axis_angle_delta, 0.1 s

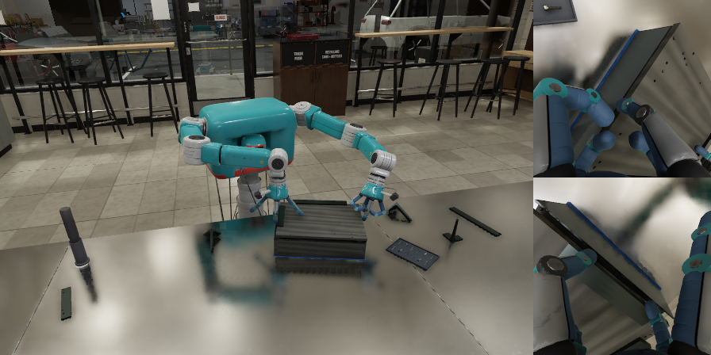R 525 -85 102, 1 -5 -100, -87 49 -3, 79, tips 0 -44 123, 92 0 112, 0 48 124, -91 0 113. L 679 191 97, 19 -42 -89, 79 -47 40, 6, tips 0 0 123, 19 0 91, 0 -19 91, -19 0 91. Base. Camera 1509 -530 793, -83 34 -45, 40 92 -3

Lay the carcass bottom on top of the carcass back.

right position: 0.3 0.4 0.2; rotation: 0.57 -0.53 -0.63 2.2; gripper: 7.9; thumb: 0.0 -0.3 0.0; index: 0.3 0.0 -0.3; middle: 0.0 -0.2 0.0; ring: -0.4 0.0 -0.3
left position: -0.1 -0.9 0.1; rotation: -0.55 -0.01 -0.83 1.8; gripper: 0.8; thumb: 0.0 0.2 0.1; index: 0.0 0.0 0.0; middle: 0.0 0.0 -0.1; ring: 0.0 0.0 0.0
